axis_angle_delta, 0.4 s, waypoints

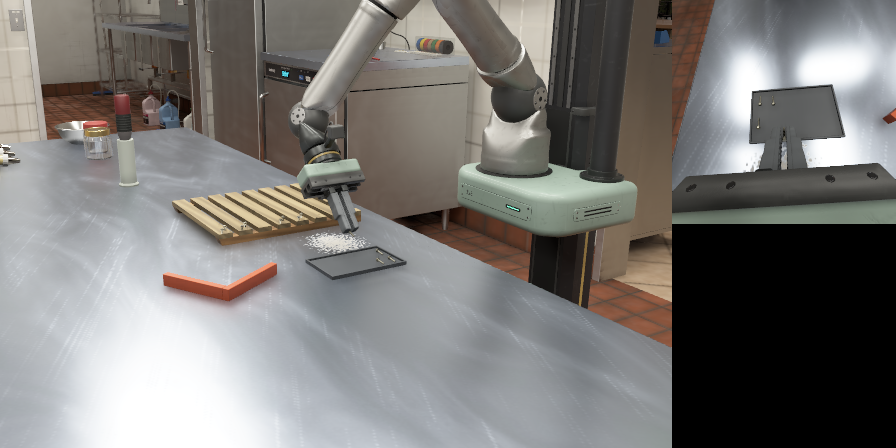R 523 110 54, -1 67 -74, 100 1 0, 6. Base. Camera 1164 1214 455, -46 -83 -30, -87 49 0

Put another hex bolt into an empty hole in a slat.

position: -1.4 -7.3 1.5; rotation: -1.00 -0.01 0.00 26.1; gripper: 0.0
base: 0.0 0.0 0.0
